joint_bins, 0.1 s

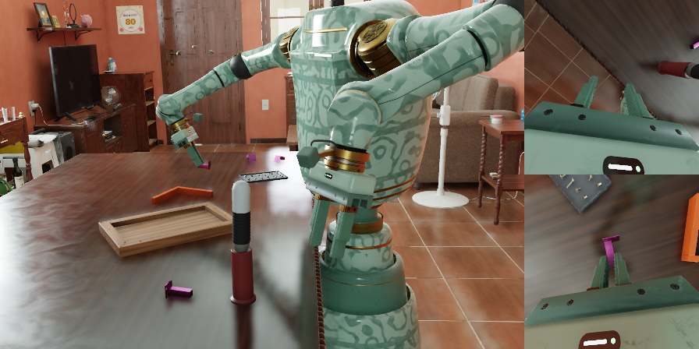R joints 61 75 -80 74 135 -106 56, 334 -520 63, -40 25 -88, 47 88 4, 12. L joints 55 107 -73 120 96 -59 45, 334 521 162, 25 5 -97, 18 -98 0, 50. Torso joints 321. Base. Camera 659 1238 483, -29 -92 -26, -95 30 -3

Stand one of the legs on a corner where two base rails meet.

129 129 131 142 116 141 131 0 128 128 128 128 128 128 128 115 128 128 128 128
